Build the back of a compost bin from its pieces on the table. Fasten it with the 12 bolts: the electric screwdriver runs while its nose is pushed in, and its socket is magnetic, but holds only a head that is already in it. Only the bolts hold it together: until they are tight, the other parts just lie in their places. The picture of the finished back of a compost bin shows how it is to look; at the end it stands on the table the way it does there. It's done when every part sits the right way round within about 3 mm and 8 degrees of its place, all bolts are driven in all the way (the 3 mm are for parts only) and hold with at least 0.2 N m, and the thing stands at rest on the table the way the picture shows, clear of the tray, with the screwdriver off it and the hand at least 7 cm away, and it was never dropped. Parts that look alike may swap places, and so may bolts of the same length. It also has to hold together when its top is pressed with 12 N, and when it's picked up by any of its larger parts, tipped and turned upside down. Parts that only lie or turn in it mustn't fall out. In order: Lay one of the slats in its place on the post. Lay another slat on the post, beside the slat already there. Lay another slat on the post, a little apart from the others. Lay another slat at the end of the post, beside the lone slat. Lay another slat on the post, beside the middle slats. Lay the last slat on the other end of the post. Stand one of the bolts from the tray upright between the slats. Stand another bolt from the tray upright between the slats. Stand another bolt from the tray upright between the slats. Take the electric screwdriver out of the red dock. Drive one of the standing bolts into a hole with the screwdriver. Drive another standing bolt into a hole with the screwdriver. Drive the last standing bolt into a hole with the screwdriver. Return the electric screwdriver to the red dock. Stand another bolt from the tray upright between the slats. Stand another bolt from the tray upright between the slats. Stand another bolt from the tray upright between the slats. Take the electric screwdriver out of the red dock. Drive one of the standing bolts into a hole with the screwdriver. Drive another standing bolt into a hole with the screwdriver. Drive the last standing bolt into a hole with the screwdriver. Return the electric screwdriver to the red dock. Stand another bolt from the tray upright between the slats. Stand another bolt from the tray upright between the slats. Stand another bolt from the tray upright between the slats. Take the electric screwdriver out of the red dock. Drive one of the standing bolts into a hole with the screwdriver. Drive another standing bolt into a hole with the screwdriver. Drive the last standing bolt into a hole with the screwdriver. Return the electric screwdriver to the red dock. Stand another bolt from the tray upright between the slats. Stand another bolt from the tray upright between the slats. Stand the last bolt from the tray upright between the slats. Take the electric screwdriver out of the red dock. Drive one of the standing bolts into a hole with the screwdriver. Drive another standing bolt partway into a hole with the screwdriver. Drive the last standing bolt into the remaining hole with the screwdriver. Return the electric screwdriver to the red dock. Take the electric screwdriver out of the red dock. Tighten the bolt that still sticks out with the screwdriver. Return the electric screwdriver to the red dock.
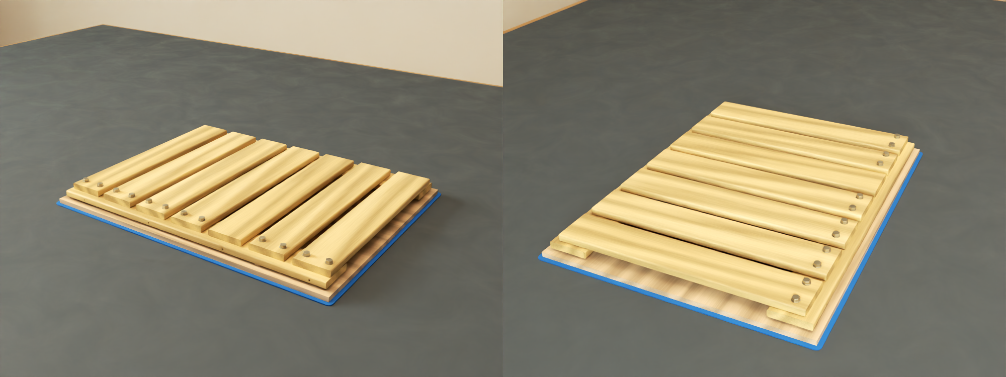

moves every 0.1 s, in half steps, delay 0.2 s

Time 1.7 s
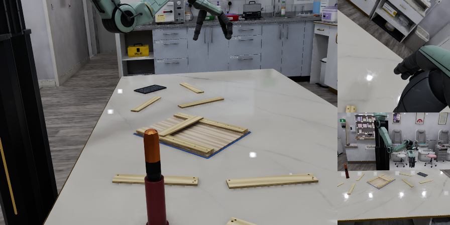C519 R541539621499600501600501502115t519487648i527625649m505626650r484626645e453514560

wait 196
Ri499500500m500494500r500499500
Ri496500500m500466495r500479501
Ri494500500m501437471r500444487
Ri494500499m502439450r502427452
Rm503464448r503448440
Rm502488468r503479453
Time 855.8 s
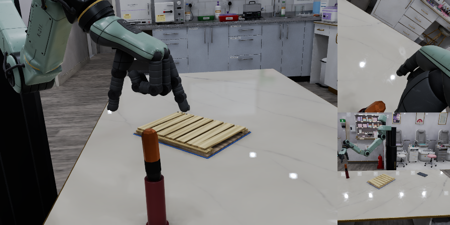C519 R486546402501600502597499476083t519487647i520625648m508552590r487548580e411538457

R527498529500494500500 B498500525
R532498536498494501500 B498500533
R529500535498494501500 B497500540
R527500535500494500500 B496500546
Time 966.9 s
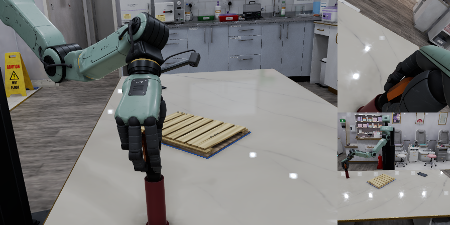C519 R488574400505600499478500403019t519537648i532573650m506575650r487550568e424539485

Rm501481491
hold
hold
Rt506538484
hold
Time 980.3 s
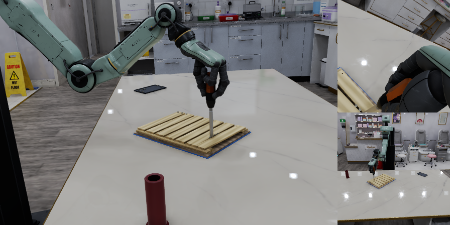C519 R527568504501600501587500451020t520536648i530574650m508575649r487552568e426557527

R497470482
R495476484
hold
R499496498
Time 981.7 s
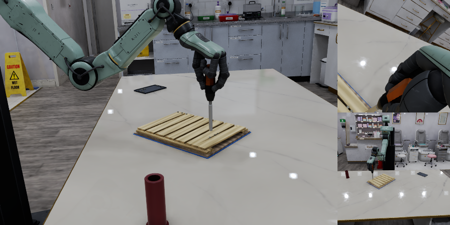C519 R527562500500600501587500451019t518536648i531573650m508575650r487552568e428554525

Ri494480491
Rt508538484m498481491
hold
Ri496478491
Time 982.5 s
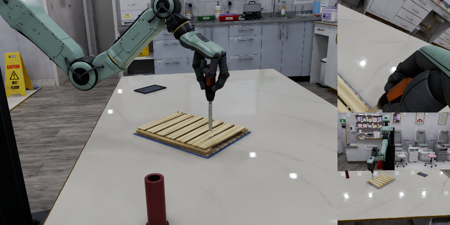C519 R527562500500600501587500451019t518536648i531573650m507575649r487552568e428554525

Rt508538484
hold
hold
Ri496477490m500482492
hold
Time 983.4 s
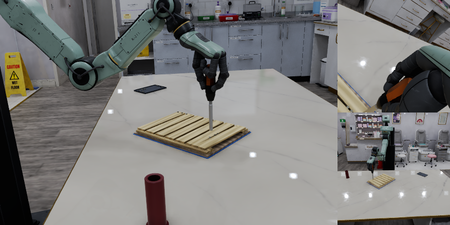C519 R527562500500600501587500451018t519536648i533572650m506574649r487552568e428554525

R498508507
R496516511
R496518511
R496516508
R498512504i494477490
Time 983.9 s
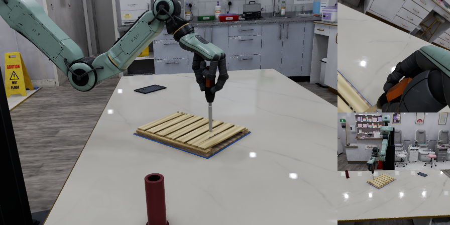C519 R526565502500600501587500451018t519536648i533572650m506574649r487552568e427556526

R500506500
R500502500
hold
hold
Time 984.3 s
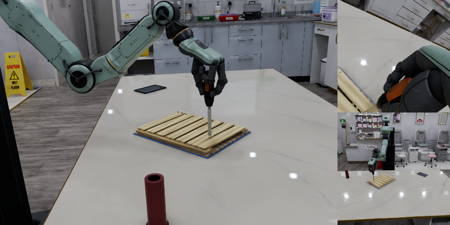C519 R526568502501600501587500451018t519536648i533572650m506574649r487552568e426557526

R497498500m501484493
hold
hold
Rt507538484
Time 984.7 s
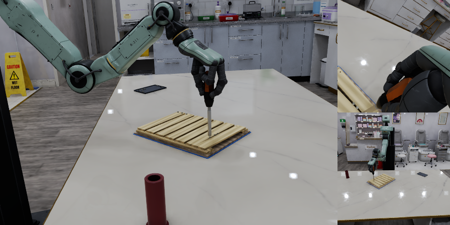C519 R526568502501600501587500451018t519536648i533572650m508574650r487552568e425557526

R500498500i493476490m499483492
hold
hold
hold
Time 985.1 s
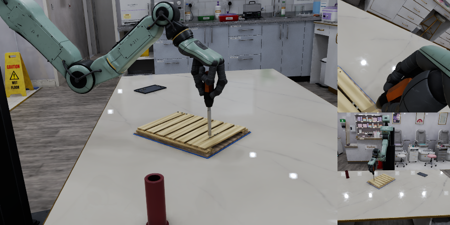C519 R526568502500600501587500451018t519536648i532573650m507574650r487552568e425557526

Ri495475489
Rt507538484
hold
hold
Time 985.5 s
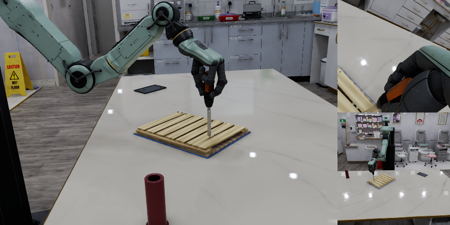C519 R526568502500600501587500451019t520536648i531573650m506574650r487552568e425557526

hold
hold
hold
hold
hold
Rt506538484
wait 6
Rt505538484
hold
Rm501484492
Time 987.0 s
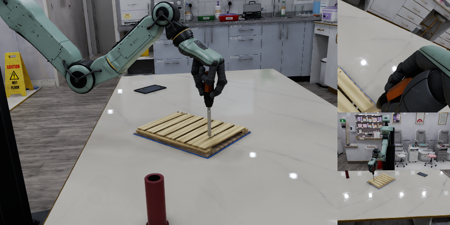C519 R526568502500600501587500451019t520536648i531573650m506574650r487552568e425557526

hold
hold
hold
R502498499
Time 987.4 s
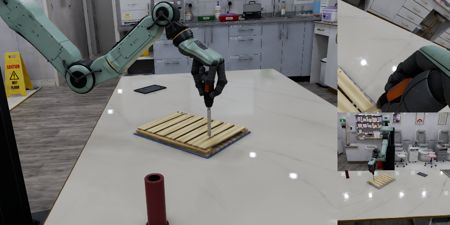C519 R526568502500600501587500451019t519536648i531573650m507574650r487552568e425557526

hold
hold
hold
hold
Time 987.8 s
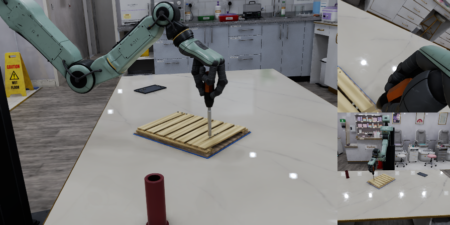C519 R526568502500600501587500451019t519536648i531573650m507574650r487552568e426557526

hold
hold
hold
hold
hold
hold
hold
hold
hold
hold
Rt507538484
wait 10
Ri496474488
R499498498
hold
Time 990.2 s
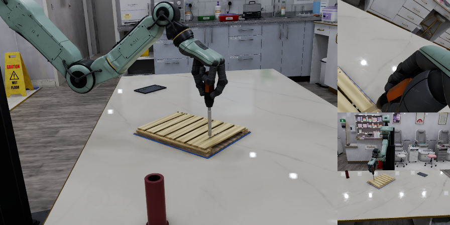C519 R526568502500600501587500451019t519536648i531573650m507574650r487552568e426557526

Ri492475488
R500496500
Ri495475489
Ri503477491m501485493
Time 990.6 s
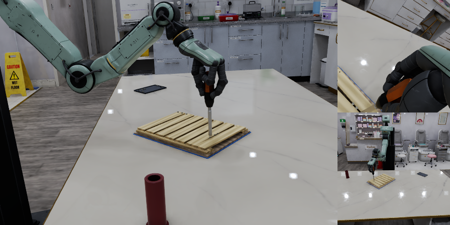C519 R526568502500600501587500451019t519536648i528574650m507574650r487552568e426557526

R499498498t501540483m500486494
Ri496476489
hold
R500498500i497476490m499483492
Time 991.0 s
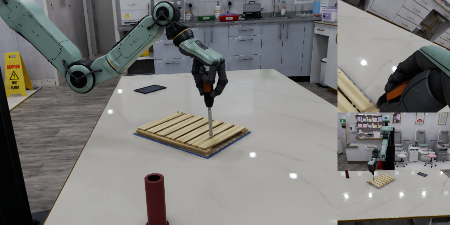C519 R526568502500600501587500451020t521535649i530572650m508575650r487552568e426557526

Ri499477490
hold
Ri497477490
hold
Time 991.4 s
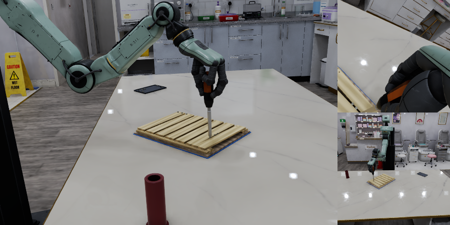C519 R526568502500600501587500451020t520535648i530572649m508575650r487552568e426557526

hold
hold
hold
hold
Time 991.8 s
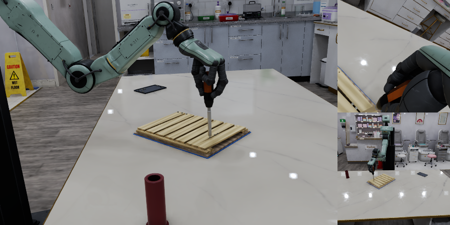C519 R526568502501600501587500451019t519535648i532570649m509575650r487552568e426557526

hold
Rt506539484
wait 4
Rt507540483
Rm499482491
hold
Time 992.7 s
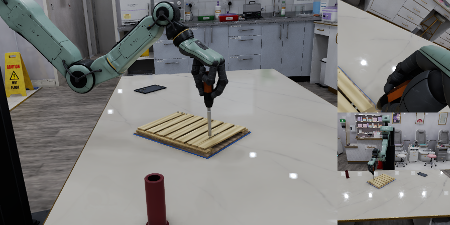C519 R526568502501600501587500451019t519535648i532570649m509575650r487552568e426557526

hold
hold
Rm498482492
hold
Rt507540483
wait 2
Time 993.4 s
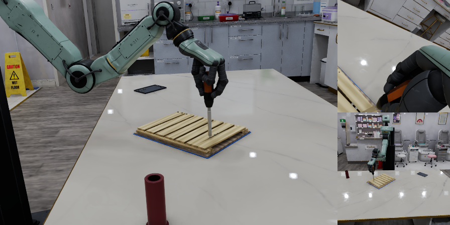C519 R526568502500600501587500451019t519535648i532570649m509575650r487552568e426557526

hold
hold
Rt507540483
hold
hold
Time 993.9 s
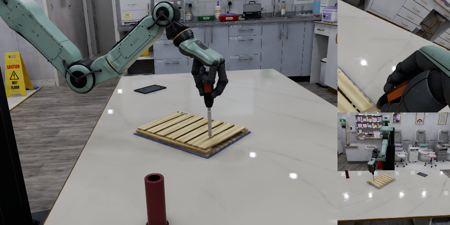C519 R526568502501600501587500451019t520535648i532570649m509575650r487552568e426557526

hold
hold
Rt507540483
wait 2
R500502500m498482491e503510500
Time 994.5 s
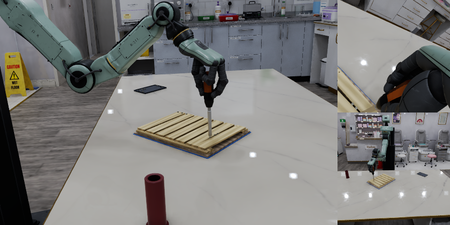C519 R526568502501600501587500451019t520535649i532571649m509575650r487552568e426557526

R500506500
R500504500t507540483
hold
Rm498482492
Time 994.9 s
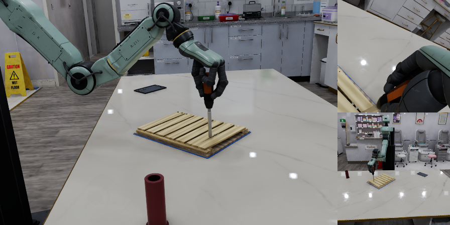C519 R526569502501600501587500451019t521535649i532571649m509575650r487552568e426558526

hold
hold
hold
hold
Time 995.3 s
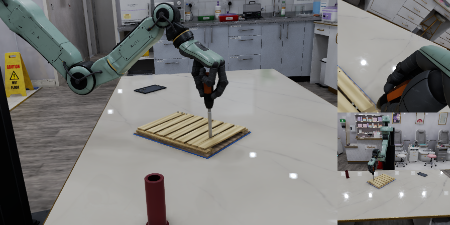C519 R526569502501600501587500451019t521535649i532571649m509575650r487552568e426558526

hold
hold
R500502500
R499504498
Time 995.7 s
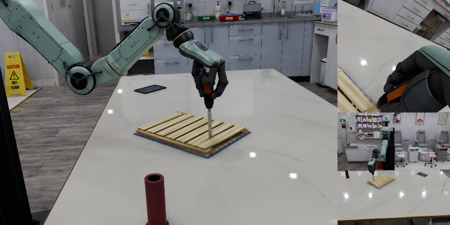C519 R526569502501600501587500451019t521535649i532571649m509575650r487552568e426558526

hold
R500506500
hold
R500508500
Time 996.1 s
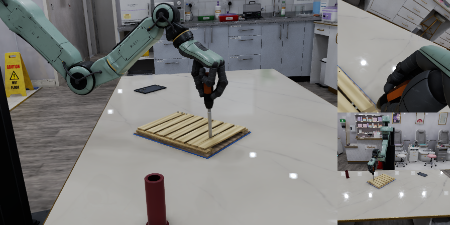C519 R526569502501600501587500451019t521535649i532571649m509575650r487552568e426558526

R500508500t507540483
hold
R500508500
hold
